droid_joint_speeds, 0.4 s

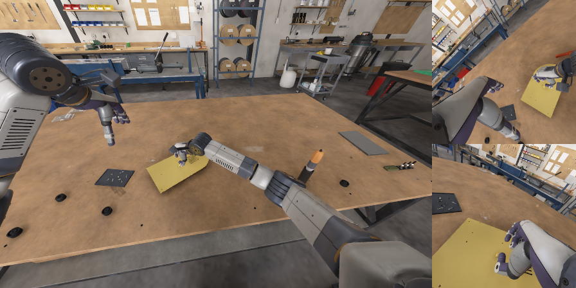R joints 57 9 -60 75 42 -54 36, 648 101 70, 0 32 -95, 90 41 14, 16, tips 17 25 106, 17 69 108, 7 44 74, -10 40 66, -22 40 59. L joints 73 42 -35 112 58 -113 45, 538 229 339, -1 0 -100, -100 0 1, 96, tips 15 12 123, 21 -106 124, 4 -106 125, -13 -107 122, -28 -104 102. Torso joints 627. Base. Head -8 40. Camera 134 -12 589, 76 -11 -64, -14 -99 0

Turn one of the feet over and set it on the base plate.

[0.04, 0.00, 0.02, 0.02, 0.02, -0.05, 0.00, 0.82, 0.000, 0.000, 0.000, 0.001, 0.003, 0.000, 0.000, 0.000, 0.000, 0.000, 0.000, 0.000, 0.000, 0.000, 0.000, 0.00, 0.00, 0.00, 0.00, 0.00, 0.00, 0.00, 0.00, 0.000, 0.000, 0.000, 0.000, 0.000, 0.000, 0.000, 0.000, 0.000, 0.000, 0.000, 0.000, 0.000, 0.000, 0.000, 0.000, 0.000, 0.000, 0.000, 0.00, 0.00]
